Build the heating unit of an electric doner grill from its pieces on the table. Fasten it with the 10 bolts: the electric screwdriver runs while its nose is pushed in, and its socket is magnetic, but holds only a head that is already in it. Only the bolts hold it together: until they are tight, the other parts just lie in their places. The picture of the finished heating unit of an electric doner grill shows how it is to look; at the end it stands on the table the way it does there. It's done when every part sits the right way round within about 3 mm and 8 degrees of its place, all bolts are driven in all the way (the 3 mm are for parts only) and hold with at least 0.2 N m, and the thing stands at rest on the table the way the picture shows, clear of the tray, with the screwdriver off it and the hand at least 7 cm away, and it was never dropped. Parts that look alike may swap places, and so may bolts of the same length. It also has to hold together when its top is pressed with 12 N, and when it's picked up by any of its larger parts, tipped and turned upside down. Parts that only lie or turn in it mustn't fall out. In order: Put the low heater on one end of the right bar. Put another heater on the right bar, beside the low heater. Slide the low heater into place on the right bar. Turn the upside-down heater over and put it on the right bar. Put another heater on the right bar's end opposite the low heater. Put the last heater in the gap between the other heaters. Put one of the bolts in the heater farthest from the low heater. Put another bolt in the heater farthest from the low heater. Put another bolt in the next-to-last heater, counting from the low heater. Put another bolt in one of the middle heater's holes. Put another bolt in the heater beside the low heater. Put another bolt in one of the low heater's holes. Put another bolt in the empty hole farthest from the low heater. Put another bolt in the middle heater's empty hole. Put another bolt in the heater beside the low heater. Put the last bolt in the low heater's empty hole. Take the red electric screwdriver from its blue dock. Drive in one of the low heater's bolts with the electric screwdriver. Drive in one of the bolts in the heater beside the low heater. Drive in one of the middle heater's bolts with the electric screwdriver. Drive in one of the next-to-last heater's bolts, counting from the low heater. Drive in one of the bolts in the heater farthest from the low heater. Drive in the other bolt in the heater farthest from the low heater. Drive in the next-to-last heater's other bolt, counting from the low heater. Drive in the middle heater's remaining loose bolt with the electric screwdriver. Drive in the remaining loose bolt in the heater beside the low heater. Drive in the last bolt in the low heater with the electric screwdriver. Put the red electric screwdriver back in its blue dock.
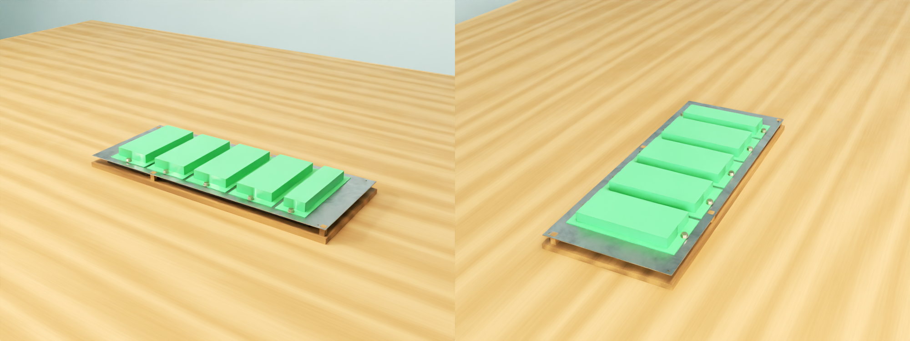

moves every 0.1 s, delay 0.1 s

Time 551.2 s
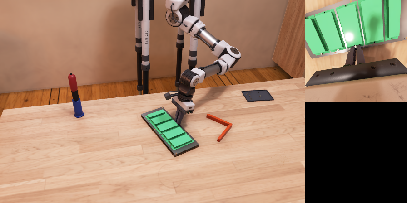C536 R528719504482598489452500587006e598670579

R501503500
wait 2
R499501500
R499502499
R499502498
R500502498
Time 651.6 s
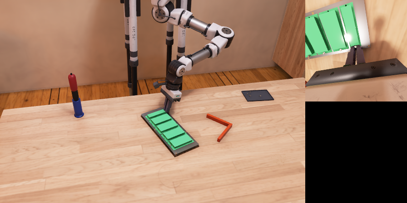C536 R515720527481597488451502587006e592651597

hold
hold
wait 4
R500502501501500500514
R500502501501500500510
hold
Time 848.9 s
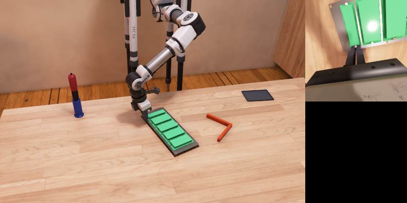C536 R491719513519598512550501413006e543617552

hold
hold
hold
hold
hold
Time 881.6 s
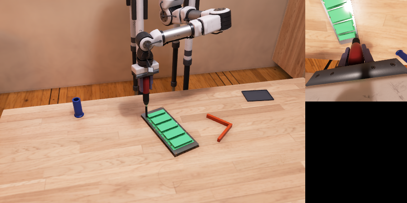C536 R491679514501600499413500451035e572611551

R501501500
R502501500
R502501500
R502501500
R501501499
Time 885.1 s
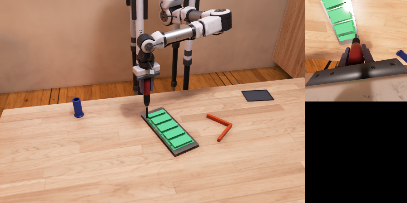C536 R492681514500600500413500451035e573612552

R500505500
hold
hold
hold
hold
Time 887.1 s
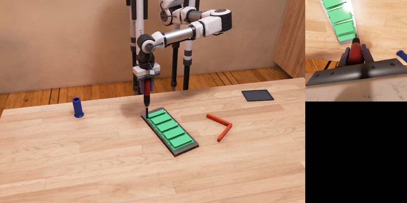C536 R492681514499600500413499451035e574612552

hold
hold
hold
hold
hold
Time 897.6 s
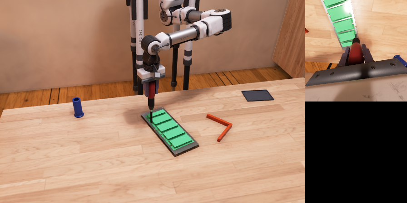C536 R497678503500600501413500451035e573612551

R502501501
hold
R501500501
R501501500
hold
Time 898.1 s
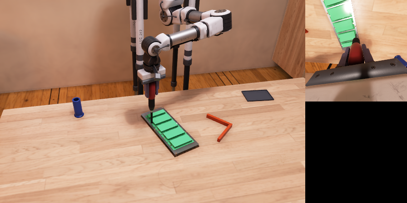C536 R498679503500600500413500451035e574613552

hold
R500501501
hold
R499502500
R500502499
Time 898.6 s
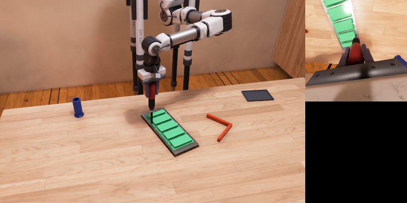C536 R498679503500600500413500451035e574613552

R500503499
hold
R500504500
R500505500
R500505500
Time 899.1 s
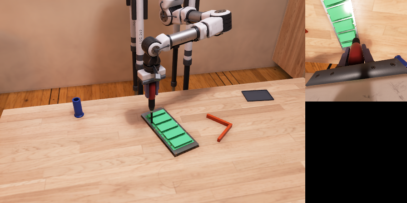C536 R498679503500600500413500451035e573613551

R501505500
R501505500
hold
R500505500
hold
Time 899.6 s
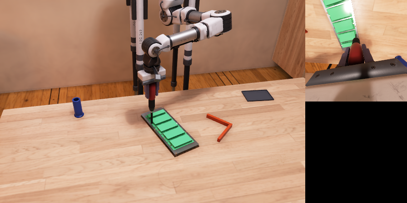C536 R498680503500600501413500451035e573613551

hold
hold
R500503500
hold
hold
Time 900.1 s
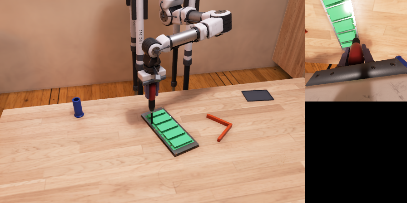C536 R498680503500600500413500451035e574613551

hold
R500504500
R501505499
R500505500
R500505500
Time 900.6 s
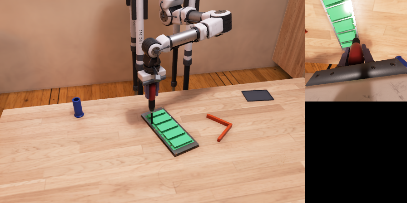C536 R498680503500600501413500451035e574614551

R500505500500500500500
hold
hold
hold
hold
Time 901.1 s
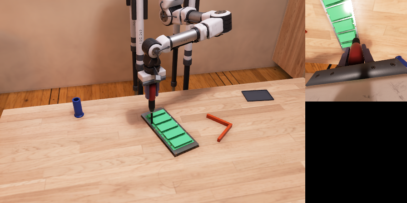C536 R498681503500600501413500451035e574614551

hold
hold
hold
hold
hold
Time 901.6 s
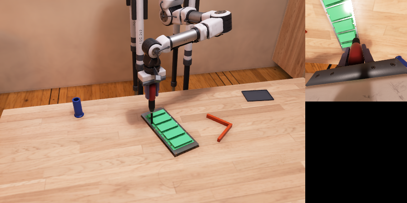C536 R498681503500600501413500451035e574614551

hold
hold
hold
hold
hold
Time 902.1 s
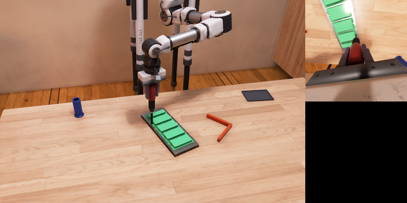C536 R498681503500600501413500451035e574614551

hold
hold
hold
hold
hold
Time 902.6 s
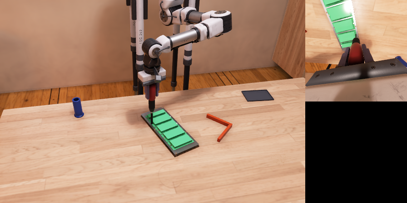C536 R498681503499600501413500450035e574614551

hold
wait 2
R499503500
R499499500
R500495500
R500489500
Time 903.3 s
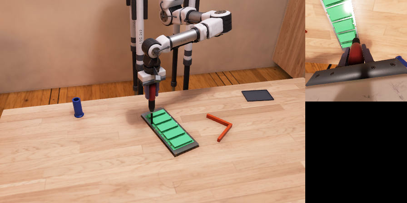C536 R498680503500600501413500451035e574613551

R502484498
R506481489
R512486478
R514492471
R515497471
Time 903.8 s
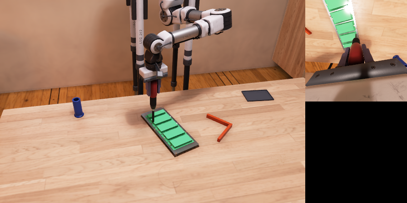C536 R501674497500600501413500451035e573611551

R512499477500500501500
R509499483
R505499491
hold
hold
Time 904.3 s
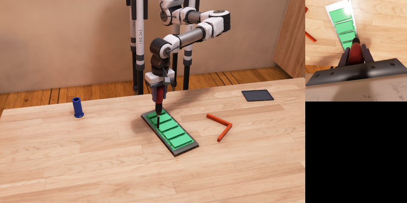C536 R506674488499600501413499451035e572613550

hold
R500499500
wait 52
R498502503
R497505506
R498507505
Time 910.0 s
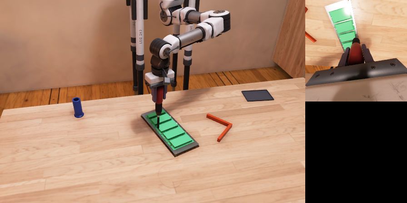C536 R505675489499600501413499451035e572613550

R500508502
R500507501
R500504501
R501501501
R502501501
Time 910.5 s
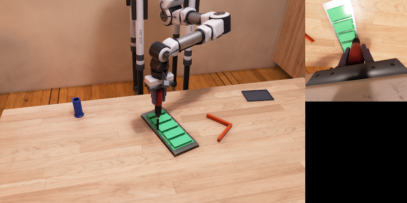C536 R505678490499600501413499451035e572615550

hold
R501500501
hold
hold
R500500501
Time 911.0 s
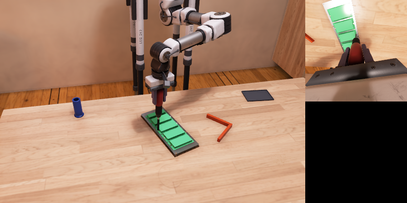C536 R506679490498600501413499451035e573615551

hold
R499500501
hold
R499500500
hold
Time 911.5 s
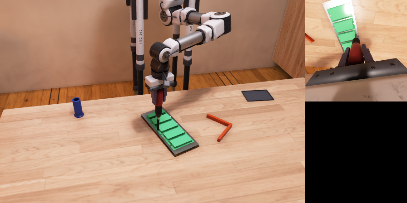C536 R505679491499600501413499451035e573615551

hold
R499501500
R499503500
R499504500
hold
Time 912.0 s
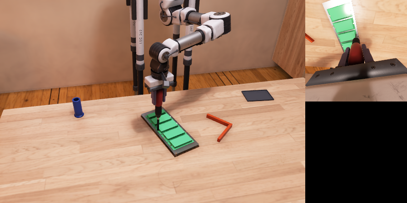C536 R505680491499600501413500451035e573615550

R500502500500500500500
R500503500
R500504500
hold
hold
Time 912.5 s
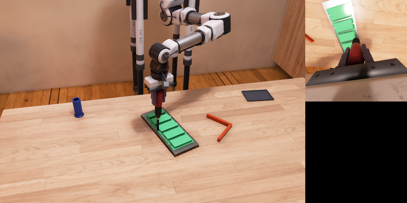C536 R505680491499600501413500451035e572615550

hold
hold
hold
hold
hold
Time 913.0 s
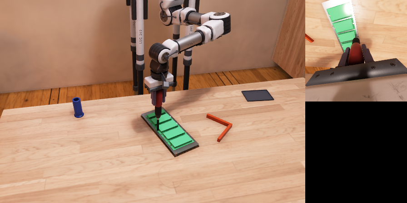C536 R505680491499600501413500451035e572615550

R501503500
R501504500
hold
R500504500
R500504500
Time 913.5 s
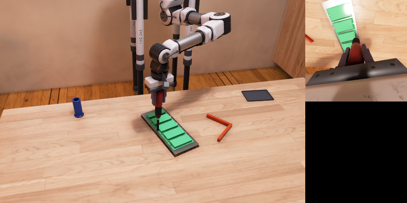C536 R505680491499600501413499451035e573616550

hold
R500504500
hold
hold
R500504500
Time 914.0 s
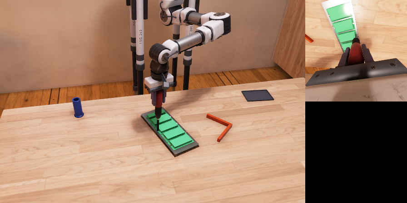C536 R505680491499600501413500451035e573616550

hold
hold
hold
hold
hold
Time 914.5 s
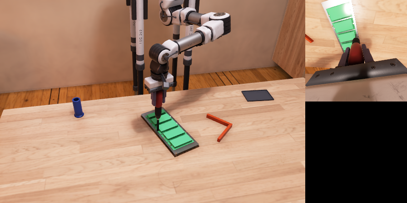C536 R505681491499600501413500451035e573616550

hold
hold
hold
hold
hold
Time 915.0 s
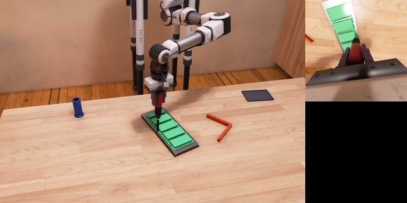C536 R505681491499600501413500451035e573616550

hold
hold
hold
hold
hold
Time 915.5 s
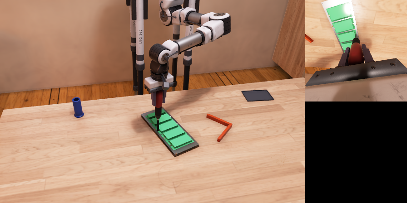C536 R505681491499600501413500450035e573616550

hold
hold
hold
hold
hold
hold
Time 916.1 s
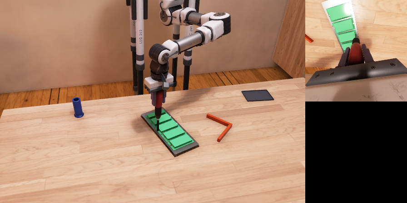C536 R505681491499600501413500451035e573616550

hold
hold
hold
hold
hold
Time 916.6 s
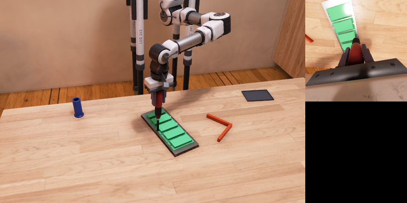C536 R505681491499600501413500451035e573616550

hold
hold
hold
hold
hold
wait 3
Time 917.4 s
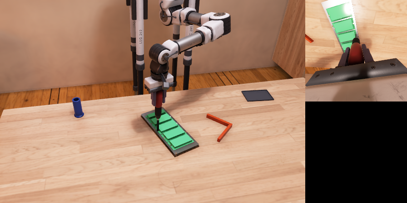C536 R505681491499600501413500451035e573616550

hold
hold
hold
hold
hold
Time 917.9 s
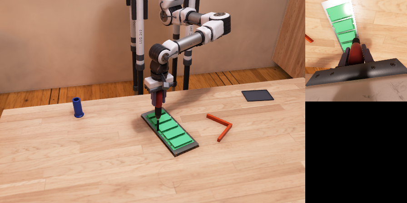C536 R505681491499600501413500451035e573616550

hold
hold
hold
hold
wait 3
R501498499
